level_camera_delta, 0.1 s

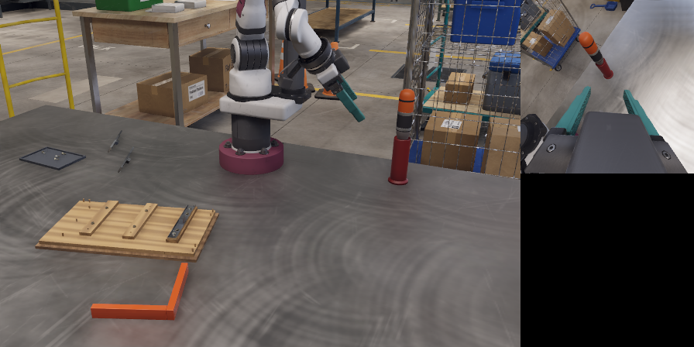R 200 341 1105, 58 75 32, 9 33 -94, 62. Camera 1318, 0 41 91, 100 1 0

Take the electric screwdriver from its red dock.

R546490524484466493500
